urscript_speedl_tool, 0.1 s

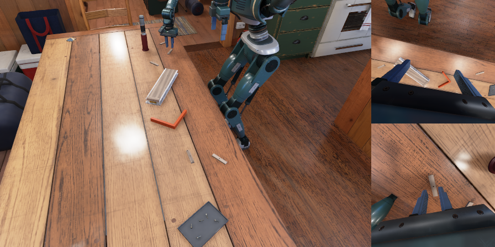R -111 773 1567, 1 100 0, -95 1 32, 27. L 147 480 1106, 0 100 0, 26 0 -96, 110. Base. Camera 822, 0 69 72, 100 0 0

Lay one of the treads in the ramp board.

speedl(in_tool([0.001, 0.007, 0.092, 0.05, -0.04, 0.06]), a=5) # right
rq_move(192) # right
speedl(in_tool([0.000, 0.000, 0.000, 0.00, 0.00, 0.00]), a=5) # left
rq_move(0) # left
set_base([0.000, 0.000, 0.00])
